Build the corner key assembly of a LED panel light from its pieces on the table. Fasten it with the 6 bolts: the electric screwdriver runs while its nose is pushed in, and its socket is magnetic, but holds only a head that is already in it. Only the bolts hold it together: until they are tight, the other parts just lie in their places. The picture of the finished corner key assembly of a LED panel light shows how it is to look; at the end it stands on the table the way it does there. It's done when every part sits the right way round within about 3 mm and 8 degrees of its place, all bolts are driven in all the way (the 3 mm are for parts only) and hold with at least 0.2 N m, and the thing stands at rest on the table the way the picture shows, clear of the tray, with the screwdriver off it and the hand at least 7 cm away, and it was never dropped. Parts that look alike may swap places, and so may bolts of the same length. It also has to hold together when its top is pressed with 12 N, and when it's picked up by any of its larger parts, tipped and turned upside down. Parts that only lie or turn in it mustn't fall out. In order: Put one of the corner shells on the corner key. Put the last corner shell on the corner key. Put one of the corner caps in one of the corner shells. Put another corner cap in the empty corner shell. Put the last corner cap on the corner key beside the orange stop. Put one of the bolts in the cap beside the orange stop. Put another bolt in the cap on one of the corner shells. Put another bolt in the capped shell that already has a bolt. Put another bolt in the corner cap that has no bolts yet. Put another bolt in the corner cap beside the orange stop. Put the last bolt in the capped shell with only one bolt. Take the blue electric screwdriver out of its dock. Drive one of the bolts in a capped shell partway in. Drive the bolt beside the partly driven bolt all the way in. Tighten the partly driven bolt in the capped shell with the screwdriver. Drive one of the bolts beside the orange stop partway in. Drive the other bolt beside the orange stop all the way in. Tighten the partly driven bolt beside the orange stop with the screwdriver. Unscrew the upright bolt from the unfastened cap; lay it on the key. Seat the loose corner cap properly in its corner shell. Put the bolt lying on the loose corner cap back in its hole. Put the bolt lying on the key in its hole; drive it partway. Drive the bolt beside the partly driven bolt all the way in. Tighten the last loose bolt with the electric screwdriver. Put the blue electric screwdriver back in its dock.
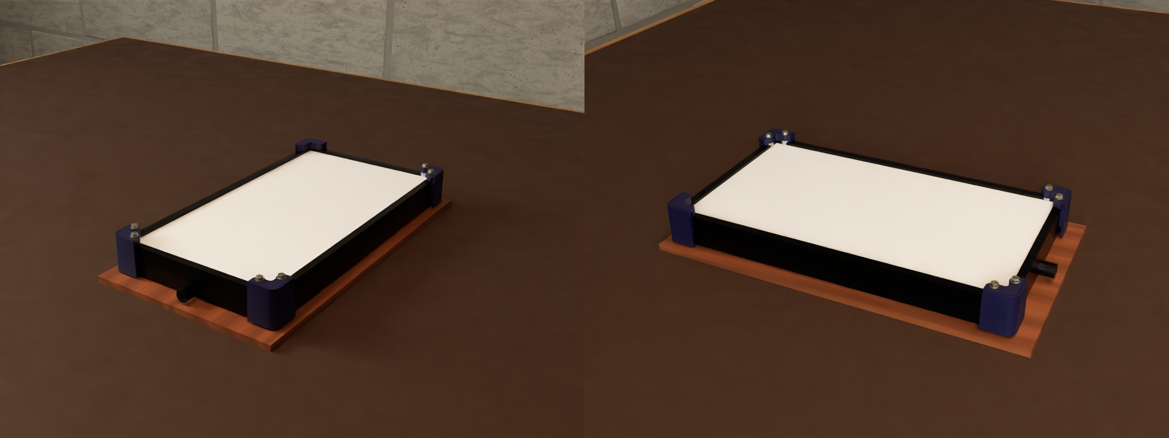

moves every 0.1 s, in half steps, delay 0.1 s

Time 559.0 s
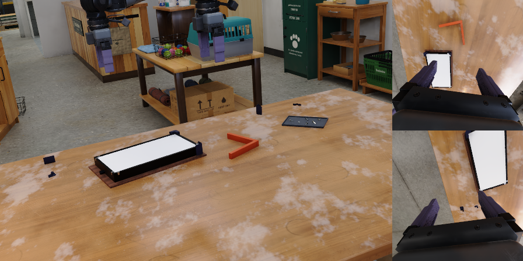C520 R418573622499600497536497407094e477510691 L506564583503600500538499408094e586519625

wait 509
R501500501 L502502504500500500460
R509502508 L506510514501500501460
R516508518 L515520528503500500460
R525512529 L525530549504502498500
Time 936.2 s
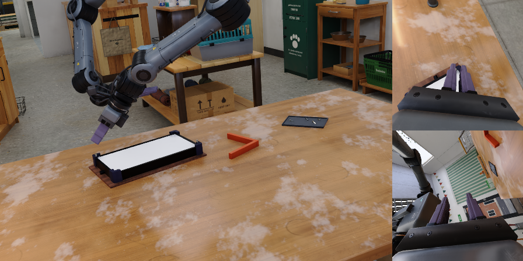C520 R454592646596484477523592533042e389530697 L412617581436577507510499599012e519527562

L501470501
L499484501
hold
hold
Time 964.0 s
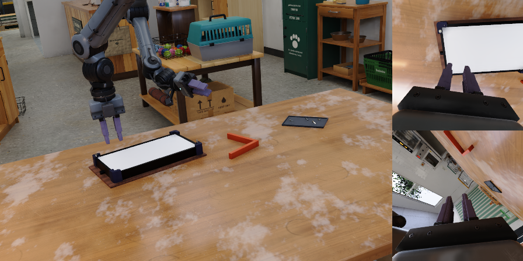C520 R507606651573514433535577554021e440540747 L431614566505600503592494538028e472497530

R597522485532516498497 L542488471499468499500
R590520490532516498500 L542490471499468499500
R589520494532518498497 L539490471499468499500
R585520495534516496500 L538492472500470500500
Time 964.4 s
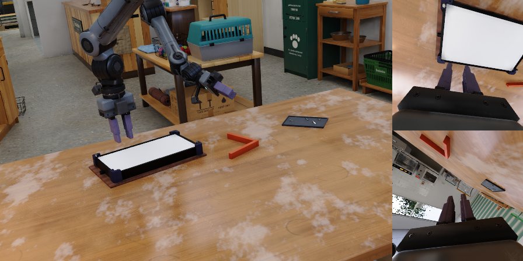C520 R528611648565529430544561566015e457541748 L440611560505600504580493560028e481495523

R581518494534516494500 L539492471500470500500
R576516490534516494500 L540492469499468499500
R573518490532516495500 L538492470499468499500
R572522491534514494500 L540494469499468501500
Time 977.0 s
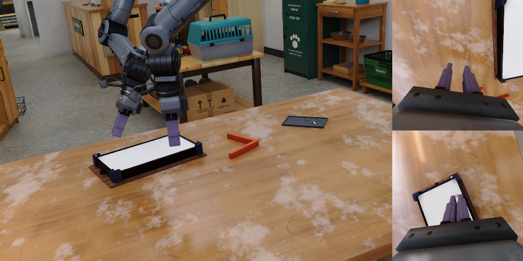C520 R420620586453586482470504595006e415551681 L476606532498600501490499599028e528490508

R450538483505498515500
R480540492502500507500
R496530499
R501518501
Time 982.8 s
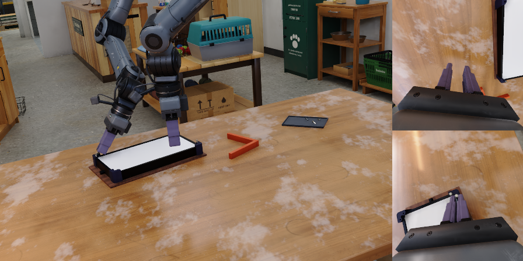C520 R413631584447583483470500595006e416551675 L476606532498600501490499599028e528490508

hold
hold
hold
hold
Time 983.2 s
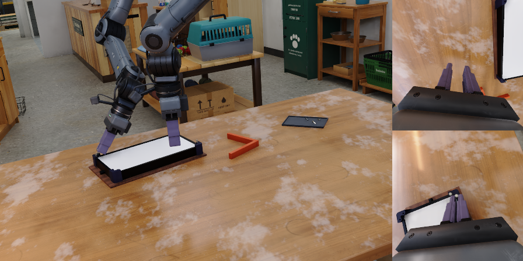C520 R412631584447583483469500595006e416551675 L476606532498600501490499599028e528490508

hold
hold
hold
hold
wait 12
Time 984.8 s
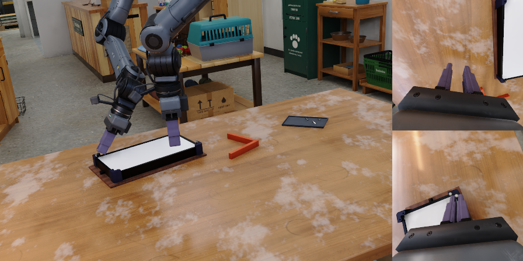C520 R412631584447583483469500595006e416551675 L476606532498600501490499599028e528490508

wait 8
R503500500
R503502500
R503504500
hold
R500502500
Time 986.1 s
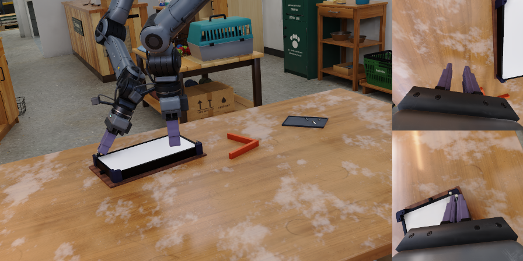C520 R413632584447583483469500595006e416551675 L476606532498600501490499599028e528490508

R500502500
R500502500
R500502500
R500502500
hold
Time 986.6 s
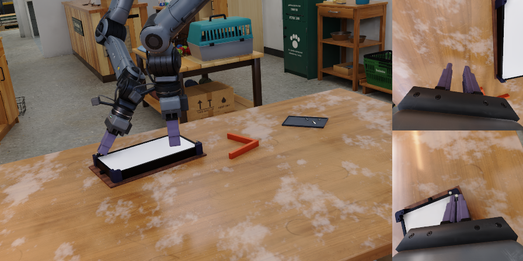C520 R413632584447583483470500595006e417551675 L476606532498600501490499599028e528490508

R500504500
hold
R500502500
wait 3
Re477486489
hold
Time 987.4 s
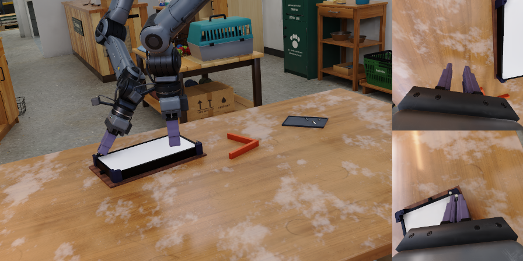C520 R413632584447583483470500595006e415550674 L476606532498600501490499599028e528491508

hold
hold
hold
hold
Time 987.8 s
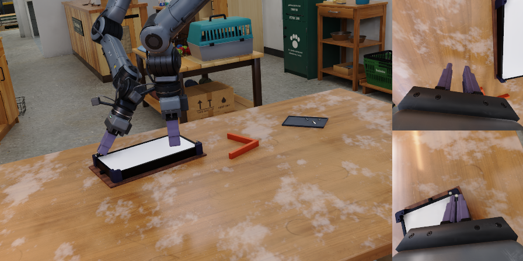C520 R413632583447583483469500595006e414549673 L476606532498600501490499599028e528491508

hold
hold
hold
hold
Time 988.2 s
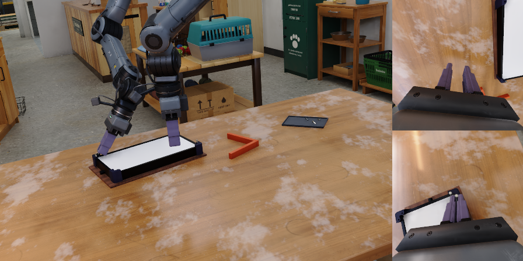C520 R413632583447583483469500595006e414549674 L476606532498600501490499599028e528491508

hold
hold
hold
hold
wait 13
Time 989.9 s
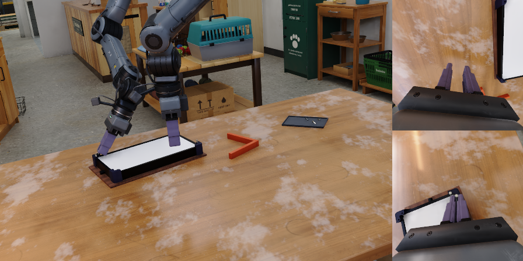C520 R413632583447583483469500595006e414549674 L476606532498600501490499599028e528491508

hold
hold
hold
hold
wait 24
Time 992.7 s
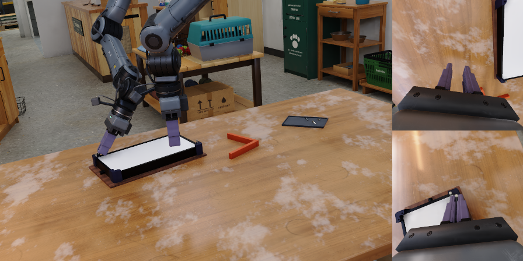C520 R413632583447583483469500595006e414549674 L476606532498600501490499599028e528491508

hold
hold
hold
hold
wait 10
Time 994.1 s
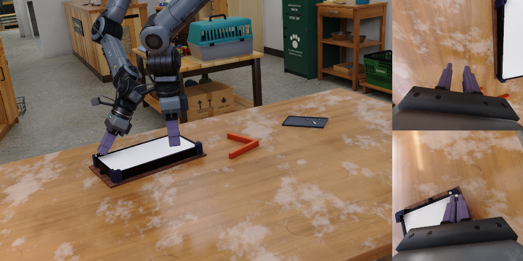C520 R413632583447583483469500595006e414549674 L476606532498600501490499599028e528491508

hold
hold
hold
hold
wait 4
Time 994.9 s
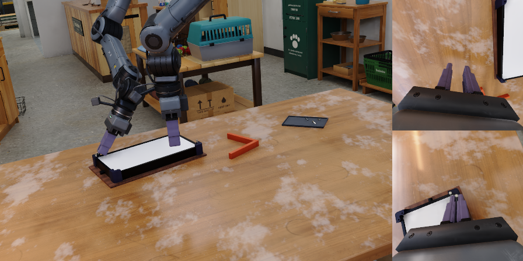C520 R413632583447583483469500595006e414549674 L476606532498600501490499599028e528491508

hold
hold
hold
hold
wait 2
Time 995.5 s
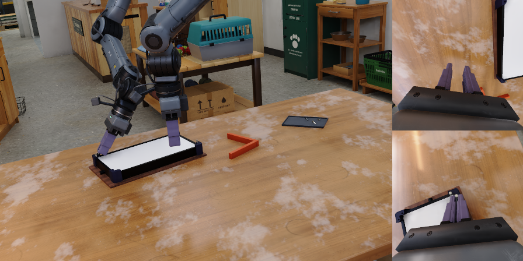C520 R413632583447583483469500595006e414549674 L476606532498600501490499599028e528491508

hold
hold
hold
hold
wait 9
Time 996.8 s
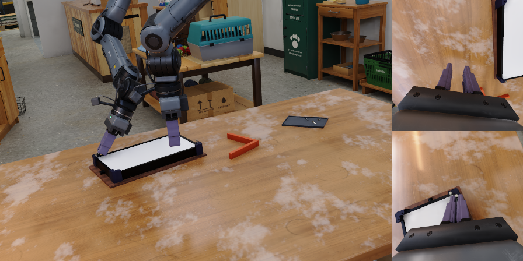C520 R413632583447583483469500595006e414549674 L476606532498600501490499599028e528491508

hold
hold
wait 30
R501502501500500500506
hold
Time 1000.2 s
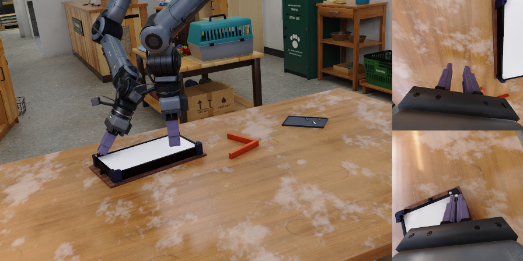C520 R413632583447583483469500595006e414549674 L476606532498600501490499599028e528491508

hold
hold
hold
hold
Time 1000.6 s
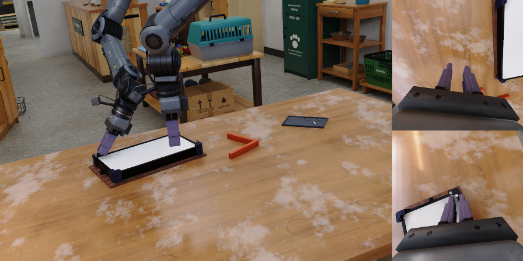C520 R413632583447583483469500595012e414549673 L476606532498600501490499599028e528491508

R500498503 L507502507501500499497
R500490503 L520502517503498497500
R499480501 L536506532504494496500
R497470500 L551510548507492493500
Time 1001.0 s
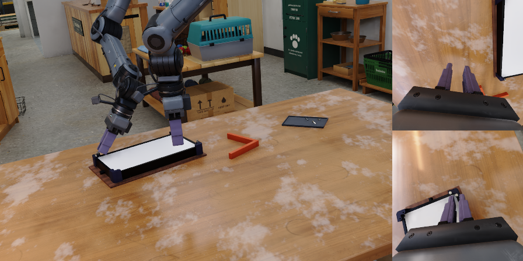C520 R413630584447583483469500595012e413549674 L481607536500600503488497599026e530491508

R496462507500498500500 L565512559508490491497
R492458520499494501500 L575512566510490490500
R487462534500492503500 L578512569511490488497e524508504
R481470546500488503500 L575510572511488488500
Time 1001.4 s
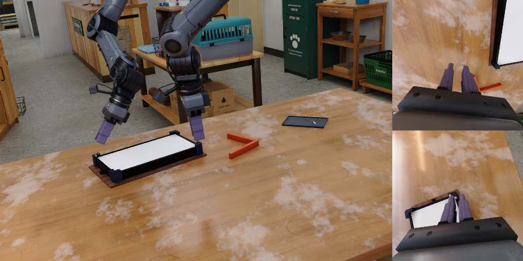C520 R412622587447582481467501594012e409547678 L494609548506599509481493598019e534493508

R480478553500486503500 L575510569510488490497e534522508
R484484557500486503500 L579512571510488490500
R488486558500488500500 L582512570510488487497
R486486555501488499500 L578514569510488487500
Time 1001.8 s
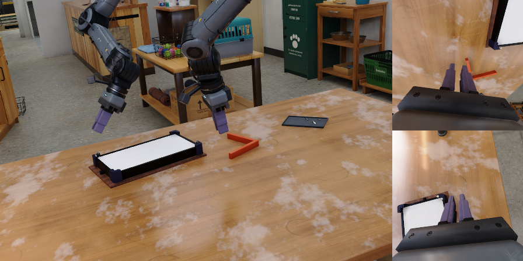C520 R408617600448582475456500590012e397539692 L513612566514597518470487594014e542498511

R481488557501488499500 L576518573510490487500e527530515
R481490557503488497500 L579516573508490489500
R483492556504488496500e491476567 L581516572507488487500
R483492556504490496500 L578514569507488487500
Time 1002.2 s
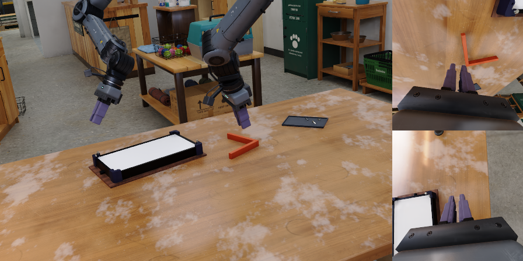C520 R404615613452583472448499585012e393532706 L531616582522594526460485590014e547505514

R483490558506492494500 L575512569507488487503e524530518
R483492561506490494500 L575512569508488486500
R484494563507492493500 L575510569508488486500
R481490560507494493500 L572508566507488487500
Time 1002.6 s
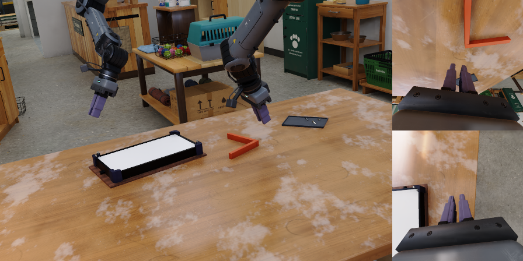C520 R400613626458586472442498582012e393526721 L547618597529590533451484585014e551511518

R483492558507494490500 L574510568505488486503e522532524
R484494560507494490500 L576514571505488486503
R483494564510494490500 L576514573505490486497
R483496564510496490500 L575510572505490486500
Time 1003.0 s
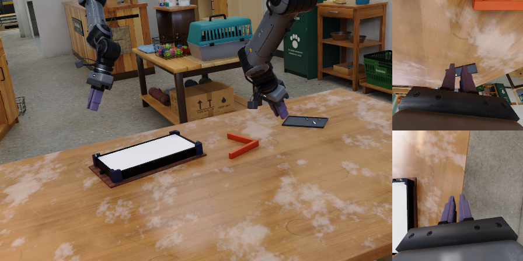C520 R397611640466591476438498579012e393518732 L564621613535585539442487580017e555520523

R484498565510498487500 L575508572505488486500
R487498565510500487500 L579506573505488486500
R484494563510500487500 L579506573505490483500e526536539
R486494561511500486500 L578506569505490483500
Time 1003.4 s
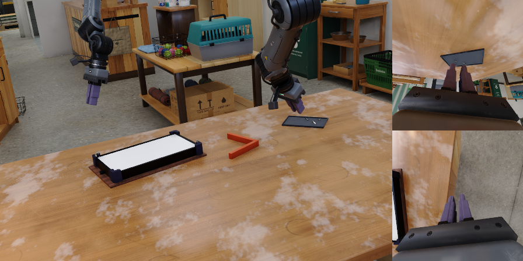C520 R393610654474595482437498578012e394510740 L581623629541579546434491574014e559528532

R487494560512502487500 L576508568504490484500
R487496560512504487500 L575512566503490486500
R486498564512504484500 L563526558503490486503
R486498567512504484500 L546546539501494490500
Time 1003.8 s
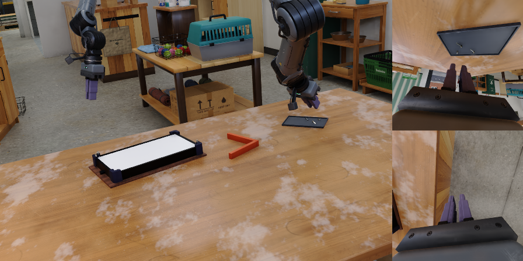C520 R391609668485598491439498579012e394503745 L597626643547572551427498569014e562537542

R486496561511506486500 L522550518501498496500
R487496557511506486500 L506536503
R490498551511506488500 L498522496500500500497
R494498541510506490500 L498512496
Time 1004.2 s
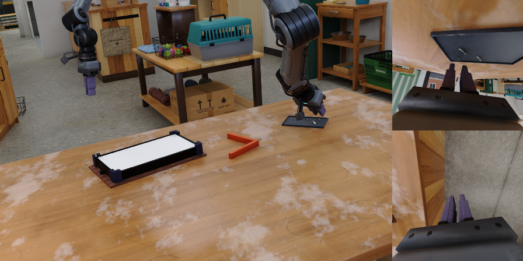C520 R388608681495600500442497581012e395498748 L600635645547571552427499568017e561541547

R495500531507504493500 L500506500
R496500518506502494500 L497502500
R499500510 L497502500
hold
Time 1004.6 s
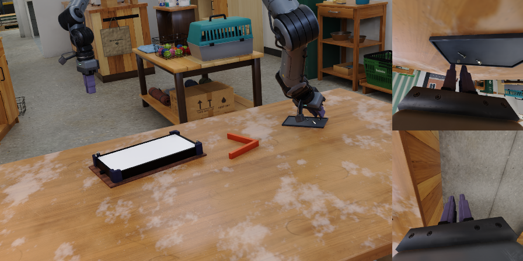C520 R387608686499600504444496583012e395497748 L599636645547571552427499568014e560542548

hold
hold
L500500500500500500503
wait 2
L500498500500500500497
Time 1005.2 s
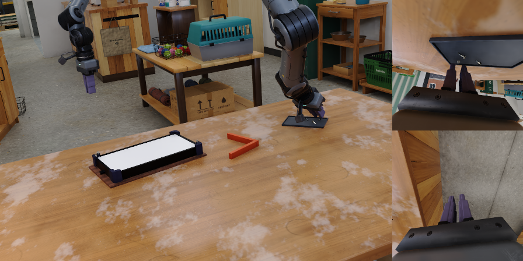C520 R387608686499600504444496583012e395497748 L599636645547571552427499568017e560542548

hold
hold
hold
hold
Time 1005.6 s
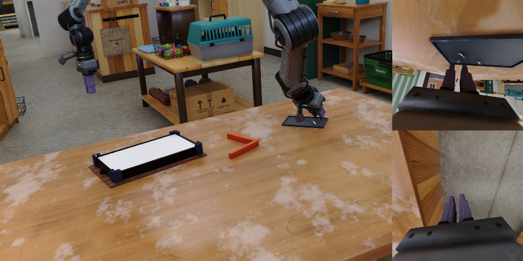C520 R387608686499600504444496583012e395497748 L599636645547571552427499568015e560542548

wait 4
L500500500500500500503
hold
hold
hold
L500500500500500500503
L500500500500500500497
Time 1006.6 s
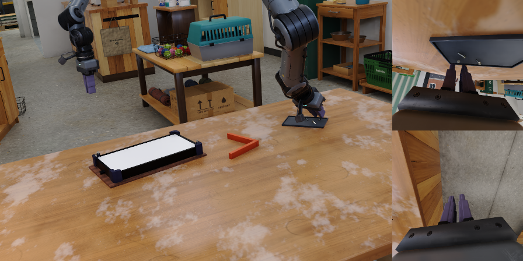C520 R387608686499600504444496583012e395497748 L599636645547571552427499568017e560542548

hold
hold
hold
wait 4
L500504500500500500503
